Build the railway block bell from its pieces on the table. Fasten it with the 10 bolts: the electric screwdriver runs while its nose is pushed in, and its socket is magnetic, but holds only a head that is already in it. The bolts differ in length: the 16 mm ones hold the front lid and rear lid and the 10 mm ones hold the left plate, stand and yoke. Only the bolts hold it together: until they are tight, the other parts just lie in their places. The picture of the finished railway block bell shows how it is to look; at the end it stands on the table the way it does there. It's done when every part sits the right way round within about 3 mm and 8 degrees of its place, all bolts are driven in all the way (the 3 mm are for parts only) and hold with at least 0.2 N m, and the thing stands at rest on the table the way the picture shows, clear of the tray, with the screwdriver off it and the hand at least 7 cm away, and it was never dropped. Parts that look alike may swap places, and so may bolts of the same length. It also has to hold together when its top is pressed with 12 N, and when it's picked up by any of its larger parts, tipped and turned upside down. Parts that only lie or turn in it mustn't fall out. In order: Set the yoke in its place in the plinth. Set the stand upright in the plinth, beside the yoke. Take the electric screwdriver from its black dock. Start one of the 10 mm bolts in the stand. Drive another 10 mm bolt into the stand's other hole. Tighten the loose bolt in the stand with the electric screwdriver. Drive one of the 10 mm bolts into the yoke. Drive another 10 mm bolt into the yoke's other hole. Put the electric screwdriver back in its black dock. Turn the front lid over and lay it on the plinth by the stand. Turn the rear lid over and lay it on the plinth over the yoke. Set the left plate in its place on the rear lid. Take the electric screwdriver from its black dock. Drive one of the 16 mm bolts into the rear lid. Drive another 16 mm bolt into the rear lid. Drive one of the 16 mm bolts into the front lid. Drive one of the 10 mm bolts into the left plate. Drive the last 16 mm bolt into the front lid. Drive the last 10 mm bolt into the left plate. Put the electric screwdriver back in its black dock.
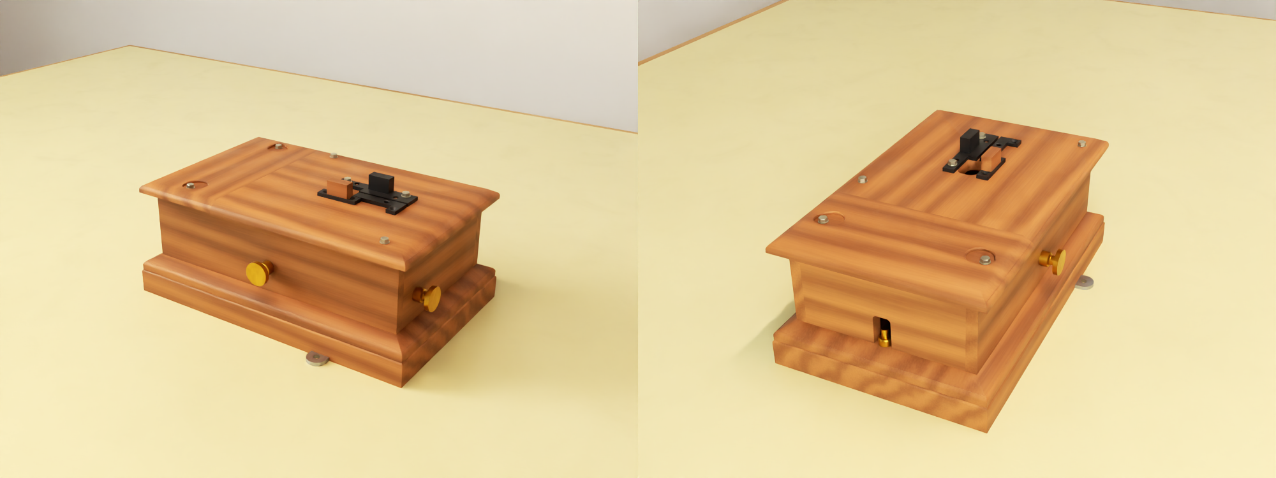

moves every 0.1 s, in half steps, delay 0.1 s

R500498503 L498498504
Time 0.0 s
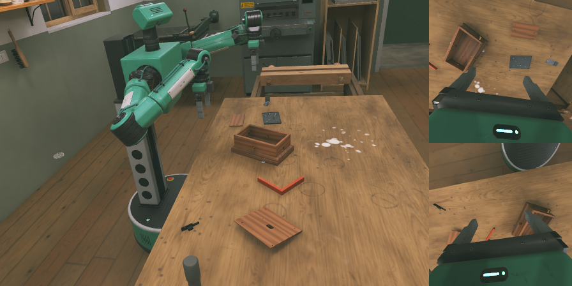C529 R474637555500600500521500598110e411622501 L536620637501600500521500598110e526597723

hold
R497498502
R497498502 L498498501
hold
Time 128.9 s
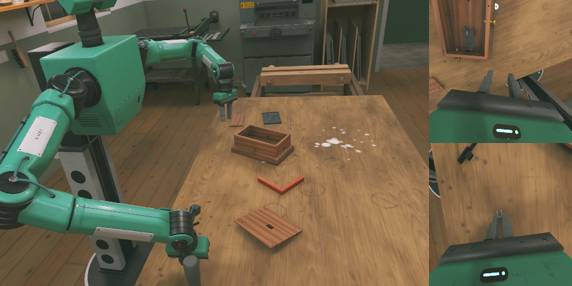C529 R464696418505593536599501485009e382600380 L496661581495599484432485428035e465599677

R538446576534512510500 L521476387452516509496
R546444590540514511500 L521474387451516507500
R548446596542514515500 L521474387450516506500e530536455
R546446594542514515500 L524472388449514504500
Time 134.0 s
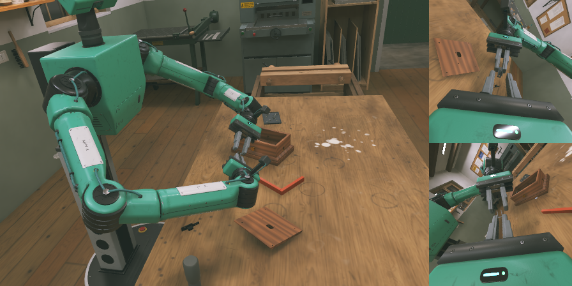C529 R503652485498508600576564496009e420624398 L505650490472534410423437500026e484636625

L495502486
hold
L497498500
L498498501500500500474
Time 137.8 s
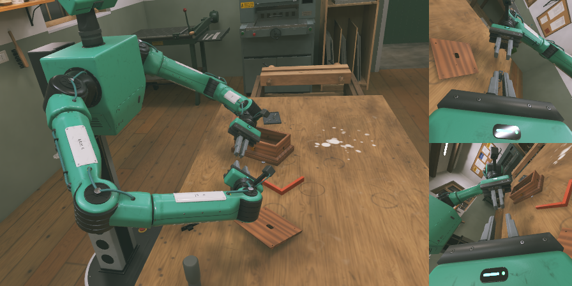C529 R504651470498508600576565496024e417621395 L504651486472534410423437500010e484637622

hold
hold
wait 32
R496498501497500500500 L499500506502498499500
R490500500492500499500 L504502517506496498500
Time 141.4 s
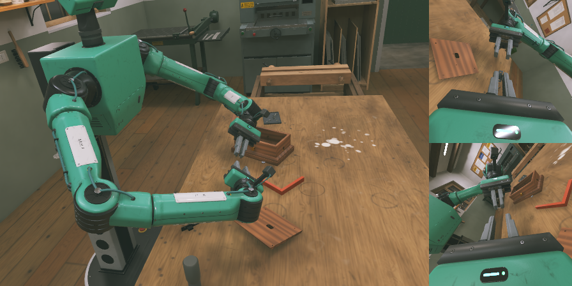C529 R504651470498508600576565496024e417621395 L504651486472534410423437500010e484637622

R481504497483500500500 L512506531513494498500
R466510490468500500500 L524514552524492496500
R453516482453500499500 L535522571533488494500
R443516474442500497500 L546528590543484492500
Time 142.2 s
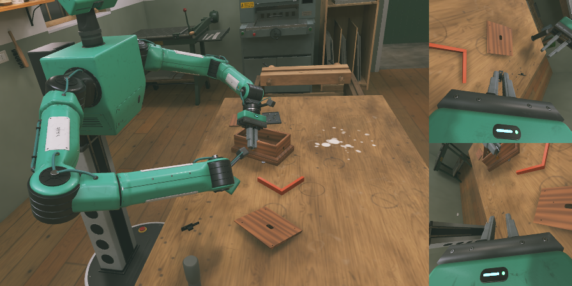C529 R486657461499566575577548458024e404602384 L519660514493573432422453458010e489616638

R432516462430498500500 L555530610550476487500
R434514461428500499500 L553524611549476486500
R436512461430500498500 L551526615547476487500
R447508466440500498500 L549524609541478489500
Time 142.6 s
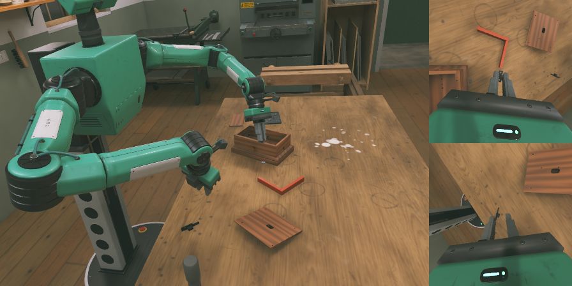C529 R472661453500594533577521440024e399591381 L531666537510591461429479433010e490604644

R456508472451500500500 L547532606534482489500e495480518
R468506478464498501500 L547540599523488491500
R479502488478498500500 L545546593514492495500
R489498495 L543554582
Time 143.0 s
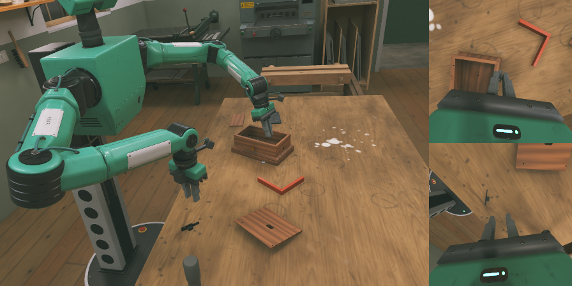C529 R464663447500600502578501437024e400589381 L541673559520596482436499423010e488600649

L535558568
R498500501498500501500 L524556549
R498500501 L515550531
L505544514
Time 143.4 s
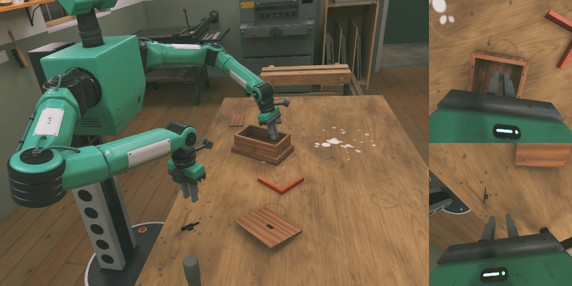C529 R464663447500600500578500437024e400589381 L548685571520597484437500422010e485604653

L501536504
L497524500
L497514500
L496506498
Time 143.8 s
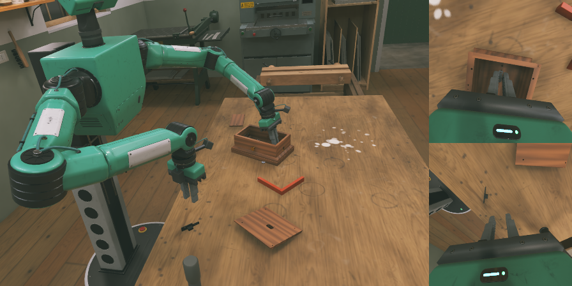C529 R464663447500600500578500437024e400589381 L549692572520597484437500422010e485608652

hold
hold
L498498501
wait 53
L498500501
L498504501
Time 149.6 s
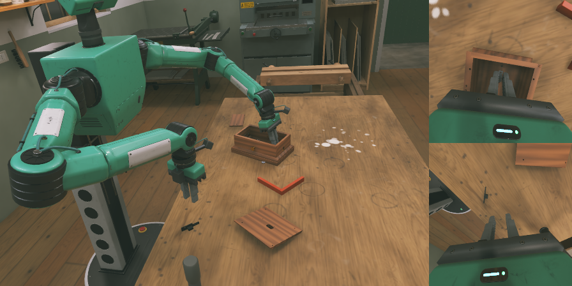C529 R464663447500600500578500437024e400589381 L549692572520597484437500422010e485608652

L499506498
L499508498
L500508500
L500506500
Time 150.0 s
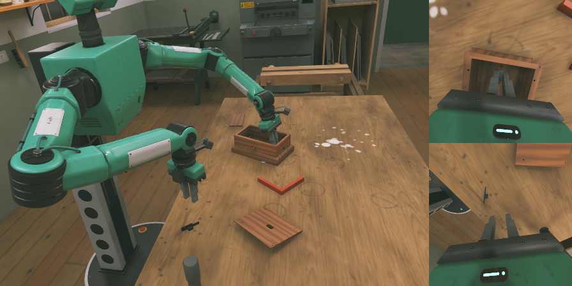C529 R464663447500600500578500437024e400589381 L549694572520597484437500422010e485609651

L500504500
L498504501
L500504503
L498504501
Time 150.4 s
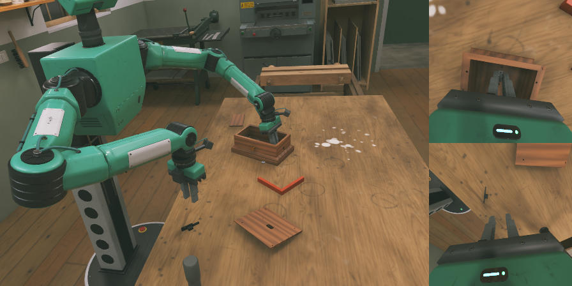C529 R464663447500600500578500437024e400589381 L549695572520597484437500422010e485610650

L498506501e504498492
L498498501
Le500506497
L498498501
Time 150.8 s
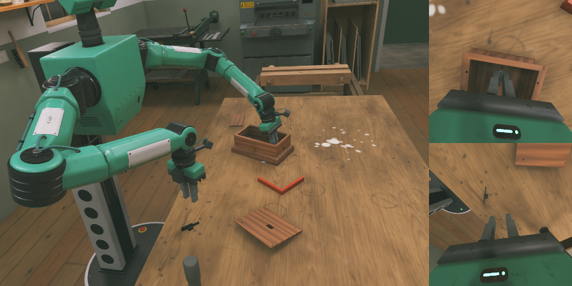C529 R463663447500600500578500437024e400589381 L549696572520597484437500422010e485609650

hold
hold
hold
hold
hold
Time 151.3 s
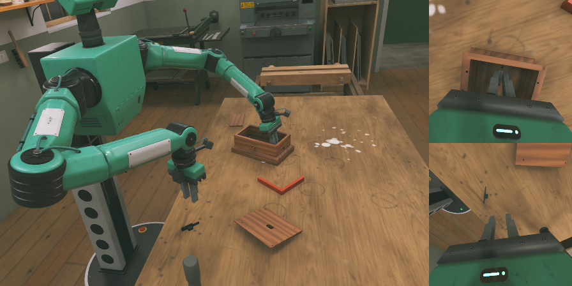C529 R464663447500600500578500437024e400590381 L549696572520597484437500422010e485610650

hold
hold
hold
hold
hold
hold
hold
hold
hold
hold
hold
hold
hold
hold
hold
hold
hold
hold
hold
hold
hold
hold
hold
hold
L497498500
hold
L496498498
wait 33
L498498501500500500514
L498498501500500500509
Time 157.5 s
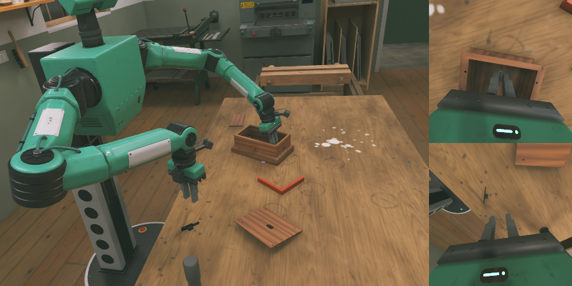C529 R464663447500600500578500437024e400590381 L549696571520597484437500422010e485610650

hold
hold
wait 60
L500498503
hold
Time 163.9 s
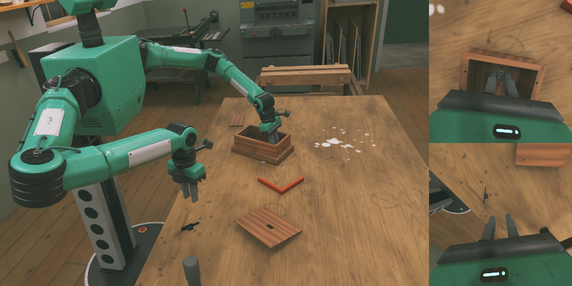C529 R464663447500600500578500437024e400590381 L549696571520597484437500422019e485610650

hold
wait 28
L498498501500500500481
hold
hold
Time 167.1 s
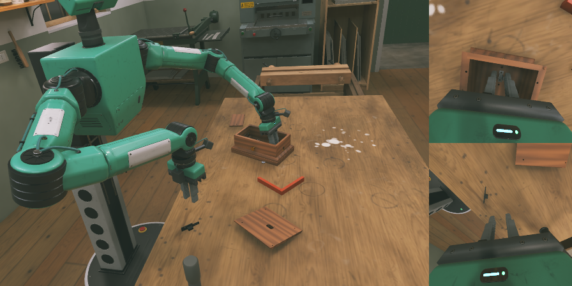C529 R464663447500600500578500437024e400590381 L549696572520597484437500422016e485610650

hold
L497498500500500500509
hold
hold
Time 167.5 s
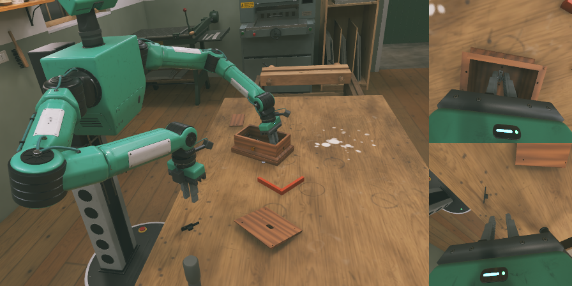C529 R464663447500600500578500437024e400590381 L549696572520597484437500422019e485610650

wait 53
L498498501500500500481
hold
hold
hold
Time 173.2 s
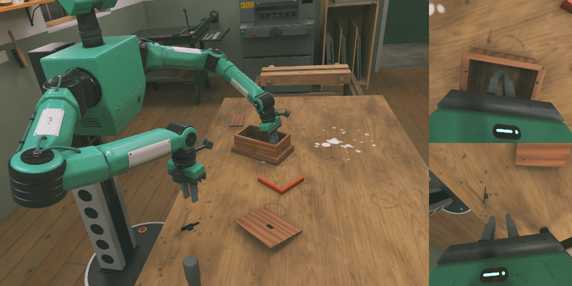C529 R464663447500600500578500437024e400590381 L549696572520597484437500422010e485610650

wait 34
L500498500499500498515
L500498500499500498509
hold
hold
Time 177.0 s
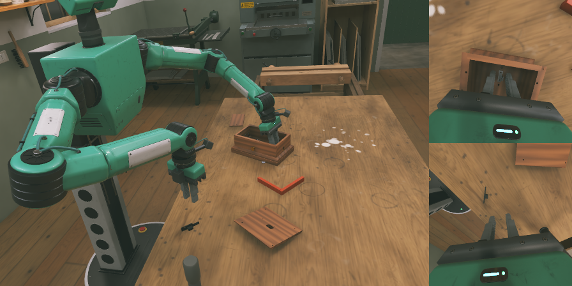C529 R464663447500600500578500437024e400590381 L549696571520597484437500422019e485610650

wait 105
R498496494 L497496502
R499492484500500500505 L497494502
R500486466 L497486502
R501482446500502500505 L494476502
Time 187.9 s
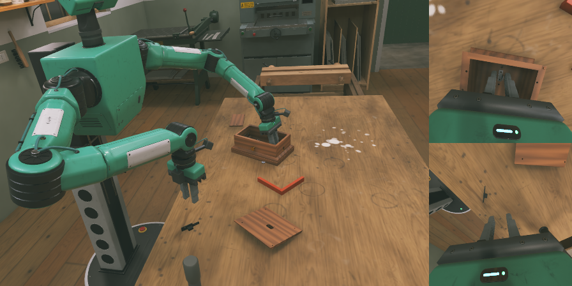C529 R464662446500600500578500437029e399589381 L549696572520597484437500422019e485610651

R502474423 L494458502
R503468403500502500505 L494442502
R504464394 L489432505503500500500
R504464394499502498506 L478430510504500502500
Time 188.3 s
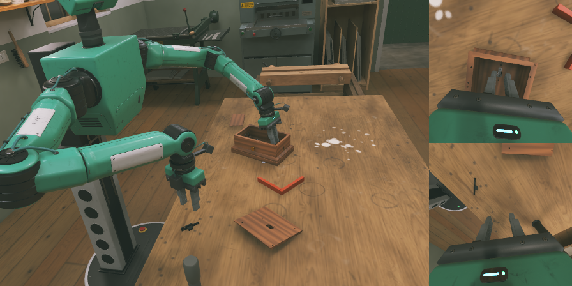C529 R464657431500600500577500436039e388587379 L548688572520596484437500422019e484607653

R505466399 L458436517503500505500
R507464398500502500505 L436448527506500508500
R508462399498504501500 L416460537507500510500e472472544
R510460403498504501505 L402468544508500511500
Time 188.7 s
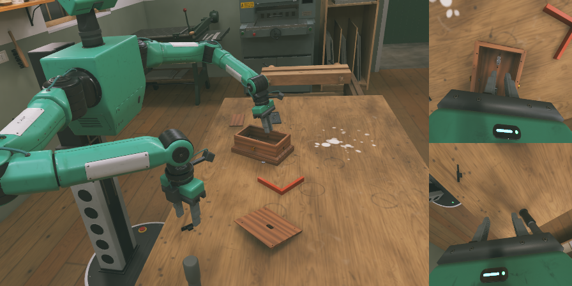C529 R466651411500600500576500436050e378585378 L542676574519597486437501422019e481601660

R509458401 L393472546508500511500
R509458401499502498505 L390474542509500513500
R506466408 L392476541509500513500
R506476421 L396478543509500513500e461480539
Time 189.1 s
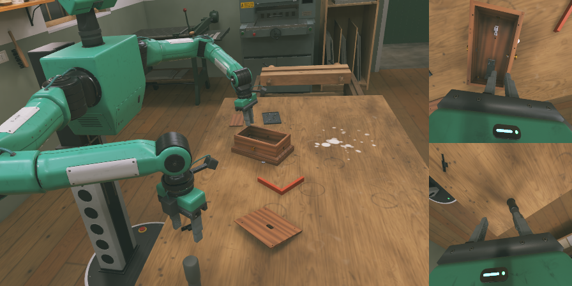C529 R468642388500600501575500434060e375584378 L519669584511599493437501422019e473596670

R505492438498502501500 L405480539508500511500
R505504455 L415482532507500510500
R503514473 L431488524506500508500
R501514492 L454490515505500507500
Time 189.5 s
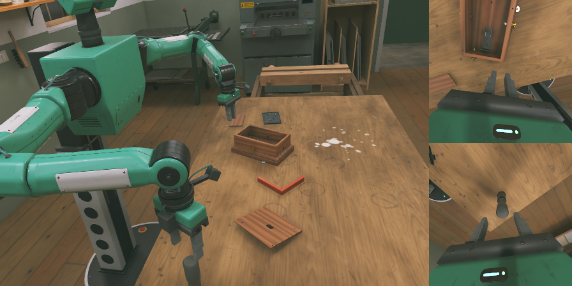C529 R469640373500600500574500433060e376584378 L500664592503600498437501422019e465593678

R500510500 L474494508
hold
R497500502 L495500503
hold
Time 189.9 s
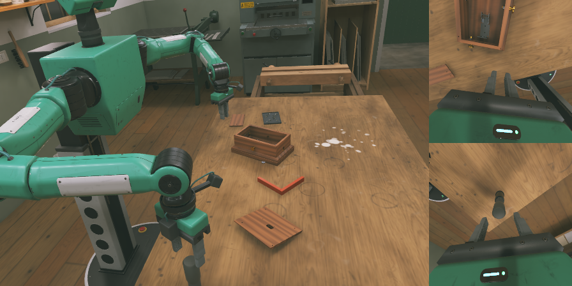C529 R470643372500600500574500433060e377584378 L494663594501600500437501422019e462592680

hold
L498498501
hold
hold
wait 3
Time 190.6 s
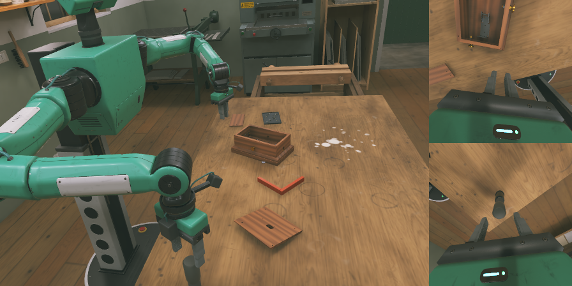C529 R470643372500600500574500433060e376584378 L493663594501600500437501422019e462592680

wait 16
R500502503
R498510504500500500503
R497524507
R499536508502500499490e506498501
R499548508
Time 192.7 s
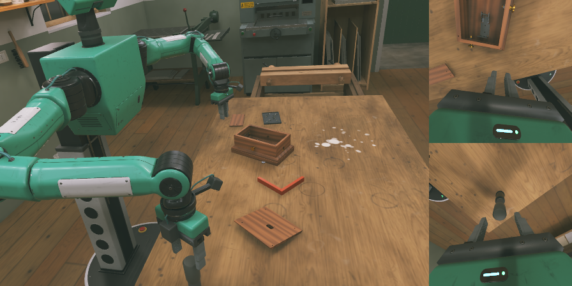C529 R469645373500600500574500433063e376584378 L493663594501600500437501422019e462592680

R497558507500500500489
R498564504
R502564503
R500554503
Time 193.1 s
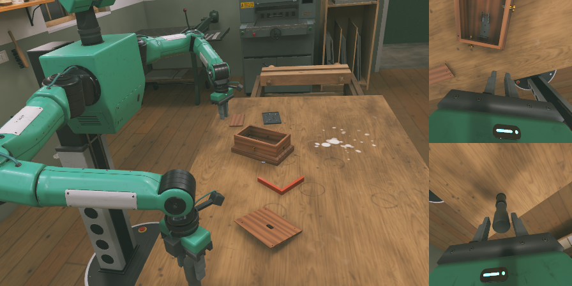C529 R470657374500600501574501433049e378585378 L493663594500600500437501422019e462591680

R497540502
R497522502
R498510501
R498502501
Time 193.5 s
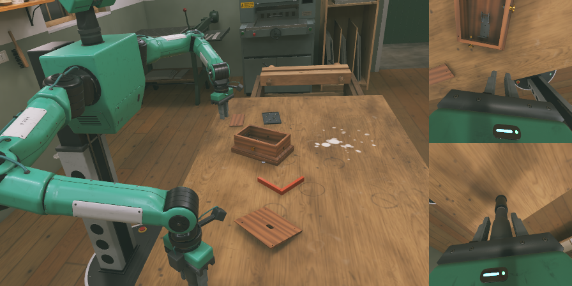C529 R470667374500600501574501433049e380587378 L493663594501600500437501422019e462591680

R498500501
R498498501500500500460
R498498501500500500460
R498498501500500500462
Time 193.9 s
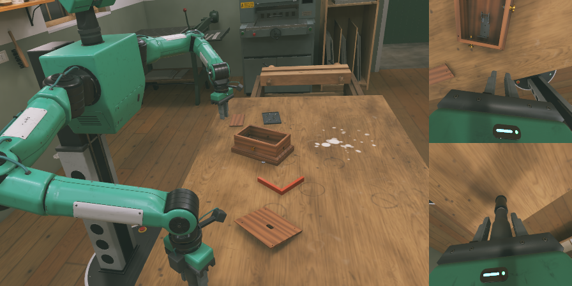C529 R470667374500600501574501433038e380587378 L493663594501600500437501422019e462591680

hold
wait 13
R495494503
R495490503
R497478502
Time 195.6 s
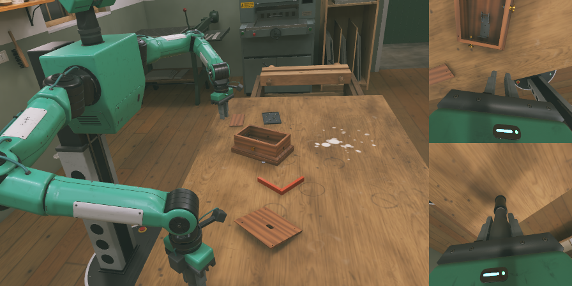C529 R470667374500600500574500433036e380587378 L493663594500600500437501422019e462591680

R498466501
R498446501
R500430503
R500414503
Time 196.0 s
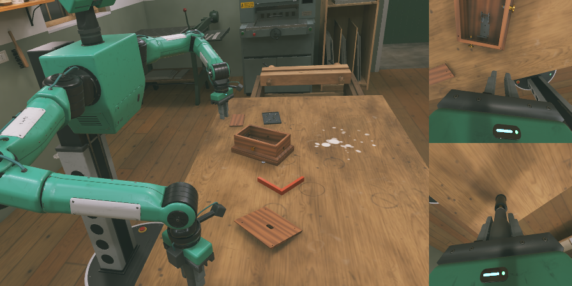C529 R470661373500600501574501433036e378586378 L493663594501600500437501422019e462591680

R500402503
R498398504
R497400502
R497412500
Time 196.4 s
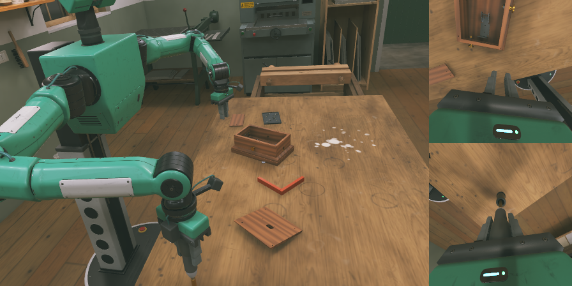C529 R470643374500600501574501433036e376584378 L493663594501600500437501422019e462591680

R497424500
R498444501
R500464503
R500480503
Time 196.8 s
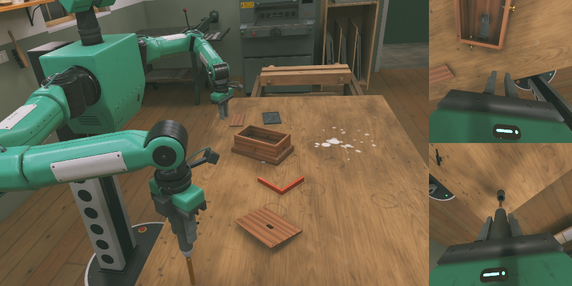C529 R469628373500600501574501433036e377582378 L493663594500600500437501422019e462591680

R500490503
hold
hold
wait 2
B500504500
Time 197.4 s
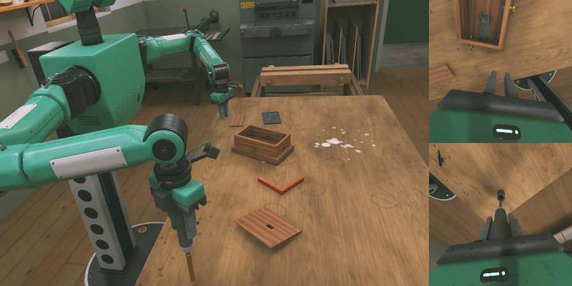C529 R470626373500600501574501433036e377582378 L493663594501600500437501422019e462591680

B500515500
B500528500
B500541500
B500551500
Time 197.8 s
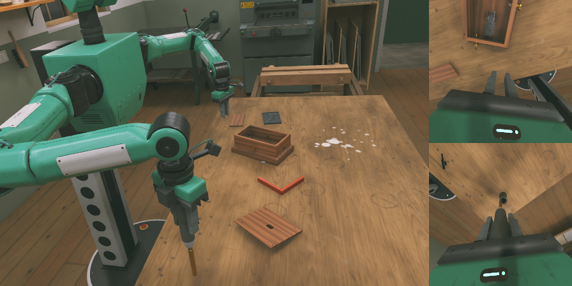C529 R471626380500600501574501433036e378582384 L495663600501600501437501422019e463591686

B500559500
B500564500
B500566500
B500563499
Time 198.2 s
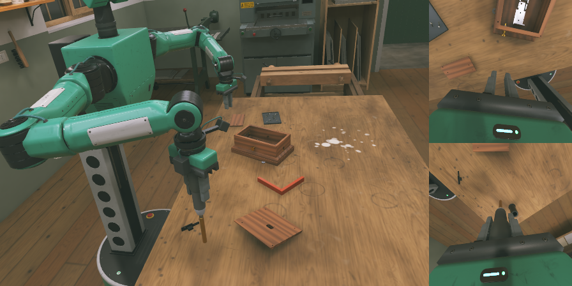C529 R476626405500600501574501433036e383582407 L500663626500600500437501422019e468591709

B500559500
B500551500
B500541500
B500530500
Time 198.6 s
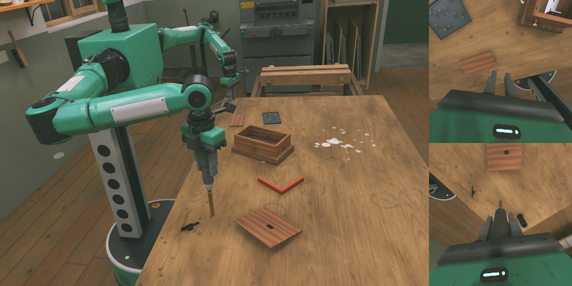C529 R481625429500600500574501433036e388582430 L505663649500600500437500422019e474591732

B500516500
hold
hold
hold
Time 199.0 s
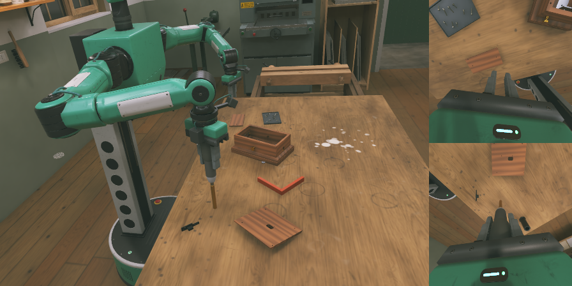C529 R482626434500600500574501433036e390582439 L506663654500600500437500422019e476591740

hold
hold
hold
hold
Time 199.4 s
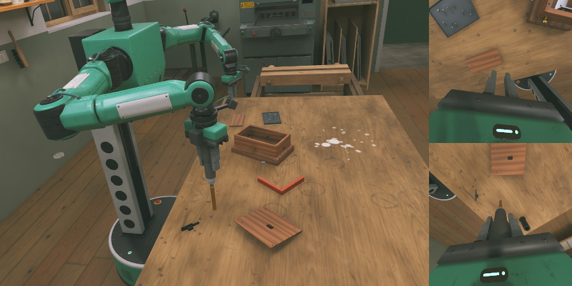C529 R482626434500600501574501433036e390582438 L506663654501600500437501422019e475591740

hold
hold
hold
hold
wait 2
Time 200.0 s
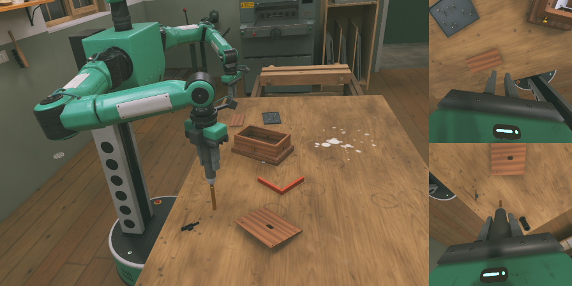C529 R482626434500600501574501433036e390582438 L506663654501600500437501422019e475591740

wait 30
L500500503
L505504504
L515512504500500500503
L530522508500498500500
L542532512500498500493
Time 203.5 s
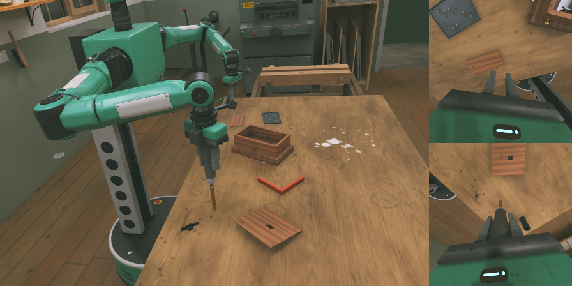C529 R482626434500600501574501433036e390582438 L509665654500600500437501422022e476591740

L560544516500498500500
L574554519499498498500
L581556522499496498500
L582554523499496498496
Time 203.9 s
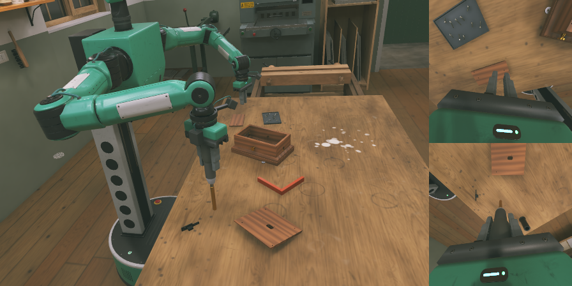C529 R482626434500600501574501433036e390582438 L522675657500600500439500421015e479595737

L580554524
L579554523499496498500e530518467
L576554522
L575552521500498497500
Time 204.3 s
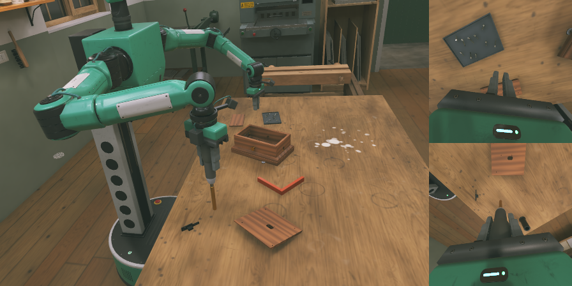C529 R482626434500600501574501433036e390581438 L539687662500600500441500419011e484599731

L560552516502498499500
L545550512500498500503
L526542509
L513532505500500497497
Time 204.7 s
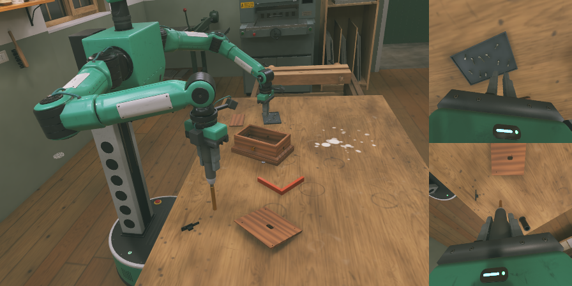C529 R482626434500600501574501433036e390581438 L551698664499600500442500419014e489604724

L505522504
L501512502
hold
L498502501
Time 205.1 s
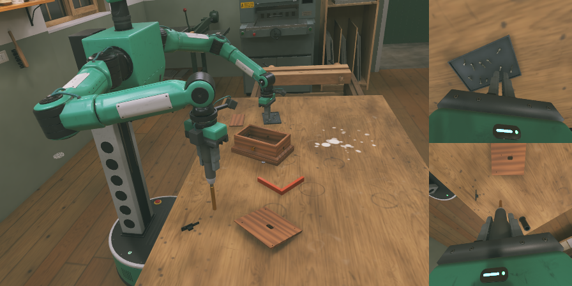C529 R482626434500600501574501433036e389581438 L553702665500600501442501419008e490607722

L498500501
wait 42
L500500503
L501502502
L504504502
